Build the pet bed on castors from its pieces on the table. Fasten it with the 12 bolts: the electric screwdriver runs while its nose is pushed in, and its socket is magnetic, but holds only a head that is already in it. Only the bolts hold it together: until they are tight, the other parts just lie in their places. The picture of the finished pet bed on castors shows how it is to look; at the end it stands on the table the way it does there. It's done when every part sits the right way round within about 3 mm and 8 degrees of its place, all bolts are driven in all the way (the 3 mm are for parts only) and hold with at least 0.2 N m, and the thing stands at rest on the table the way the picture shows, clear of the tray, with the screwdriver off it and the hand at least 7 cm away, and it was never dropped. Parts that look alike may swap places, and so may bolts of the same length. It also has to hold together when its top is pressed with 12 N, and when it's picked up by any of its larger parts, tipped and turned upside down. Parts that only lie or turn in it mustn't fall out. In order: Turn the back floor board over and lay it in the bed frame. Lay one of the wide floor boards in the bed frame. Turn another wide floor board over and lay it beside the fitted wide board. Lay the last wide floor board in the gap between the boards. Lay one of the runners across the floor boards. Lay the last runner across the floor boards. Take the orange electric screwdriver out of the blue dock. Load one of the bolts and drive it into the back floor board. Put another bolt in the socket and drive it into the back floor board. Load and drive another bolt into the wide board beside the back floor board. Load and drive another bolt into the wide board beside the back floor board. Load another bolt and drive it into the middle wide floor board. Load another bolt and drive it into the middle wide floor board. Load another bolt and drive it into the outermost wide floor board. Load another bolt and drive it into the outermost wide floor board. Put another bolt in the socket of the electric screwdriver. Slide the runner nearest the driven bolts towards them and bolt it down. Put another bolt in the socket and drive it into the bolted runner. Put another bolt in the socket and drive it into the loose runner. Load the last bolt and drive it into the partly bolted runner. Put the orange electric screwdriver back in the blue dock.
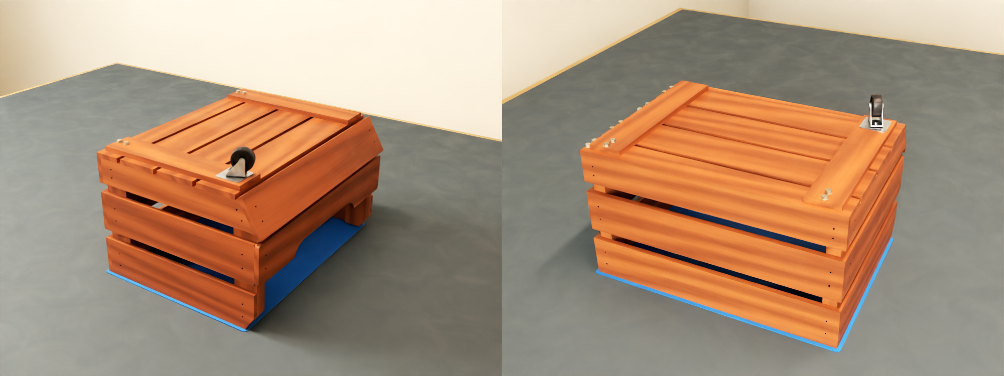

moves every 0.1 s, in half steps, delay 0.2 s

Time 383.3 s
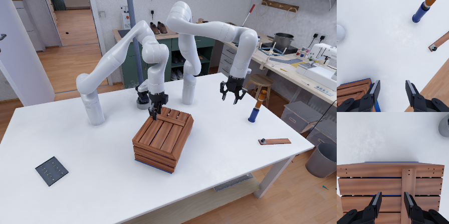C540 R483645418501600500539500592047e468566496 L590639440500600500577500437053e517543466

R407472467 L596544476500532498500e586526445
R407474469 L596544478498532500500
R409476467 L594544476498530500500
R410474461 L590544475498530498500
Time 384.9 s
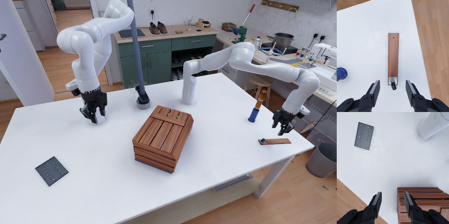C540 R426628396500600500539500592047e448542471 L658674421500600500507500400053e584575441

L500502500500500500500
hold
L500500500
hold
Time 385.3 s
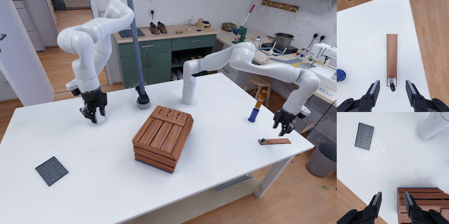C540 R426628396500600500539500592047e448542471 L658674421500600500507500400053e585575441

hold
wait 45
L500502500
L502506502
L508520503
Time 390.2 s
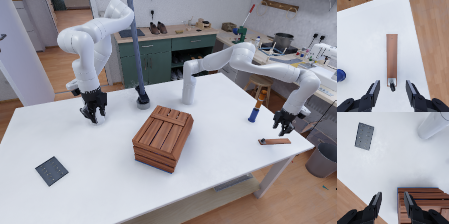C540 R426628396500600500539500592047e448542471 L658674421500600500507500400053e585575441

L519542504
L525560505
L525570507500502500500
L521566505e523540491
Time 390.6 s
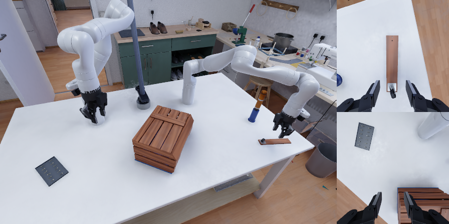C540 R426628396500600500539500592047e448542471 L662682422500600501507501400053e589580440

L513554504
L508538501
L502524500
L500516500
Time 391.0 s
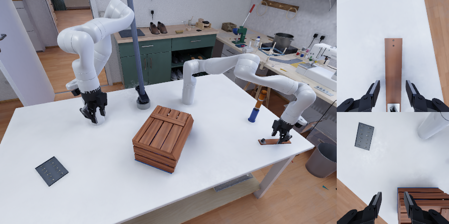C540 R426628396500600500539500592047e448542471 L665694423500600500506500400053e593587439

L500506500
hold
L498500500
hold
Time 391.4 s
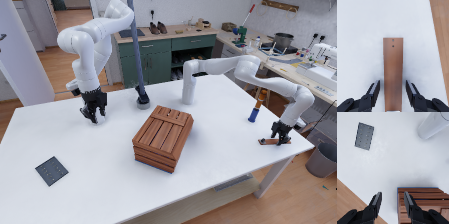C540 R426628396500600500539500592047e448542471 L665696423500600500506500400053e593588439

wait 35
L500500500500500500460
L500500500500500500460
L500500500500500500460
L500500500500500500460
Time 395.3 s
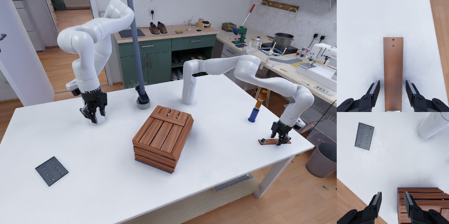C540 R426628396500600500539500592047e448542471 L665696423500600500506500400051e593588439

L500502500500500500490
L500500500500500500490
L500500500500500500490
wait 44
L500496500
L498488500500502500500
L492474499500506500500
